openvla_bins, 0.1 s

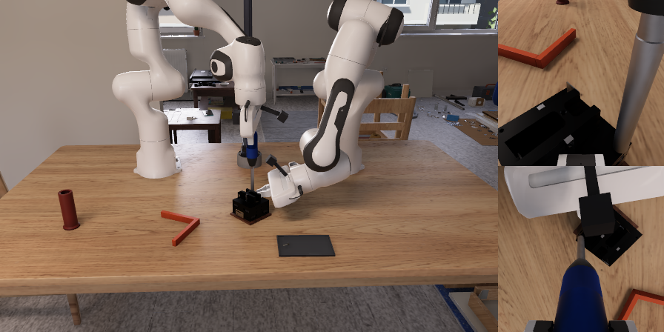R 9 -85 1221, 4 91 42, -14 42 -90, 34. L 36 84 1270, -94 32 10, -3 -38 93, 0. Camera 631, 0 -92 -38

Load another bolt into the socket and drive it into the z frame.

128 128 128 128 128 128 0 128 128 128 128 128 128 0
